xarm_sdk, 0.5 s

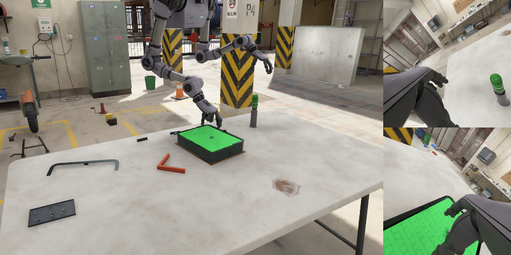R 315 -271 123, 0 2 -100, 100 -1 0, 79, tips 15 0 126, 24 91 128, 5 97 125, -12 42 58, -28 39 53. L 399 270 319, 8 -2 -100, -98 17 -9, 96, tips 15 13 122, 26 -106 124, 5 -106 125, -16 -106 122, -40 -102 103. Base. Camera 914 -1501 641, -47 81 -37, 87 50 -1
right.set_servo_cartesian([314.7, -271.0, 123.1, -179.9, -1.4, 89.3])
right.set_gripper_position(700)
right.move_thumb(15.2, 0.1, 126.0)
right.move_index(24.4, 91.0, 128.2)
right.move_middle(5.0, 97.2, 125.5)
right.move_ring(-11.6, 41.8, 58.0)
right.move_little(-27.6, 39.4, 52.6)
left.set_servo_cartesian([398.8, 269.8, 319.5, -175.1, -0.3, -100.0])
left.set_gripper_position(850)
left.move_thumb(15.3, 12.6, 122.5)
left.move_index(25.9, -105.5, 124.3)
left.move_middle(5.0, -106.1, 125.3)
left.move_ring(-16.1, -105.8, 121.9)
left.move_little(-39.8, -102.2, 103.1)
base.move(0.0, 0.0, 0.0)

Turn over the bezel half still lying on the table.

right.set_servo_cartesian([295.9, -305.9, 133.5, -178.9, -1.2, 68.0])
right.set_gripper_position(702)
right.move_thumb(15.0, -0.1, 125.6)
right.move_index(25.5, 95.6, 126.1)
right.move_middle(5.0, 97.1, 126.2)
right.move_ring(-11.5, 41.6, 58.0)
right.move_little(-27.1, 38.7, 53.3)
left.set_servo_cartesian([399.0, 269.9, 319.6, -175.1, -0.2, -100.0])
left.move_thumb(15.2, 12.6, 122.5)
left.move_index(26.3, -105.7, 124.3)
left.move_middle(5.0, -106.3, 125.3)
left.move_ring(-16.2, -106.0, 121.8)
left.move_little(-39.3, -101.9, 104.0)
base.move(0.0, -0.1, 0.0)
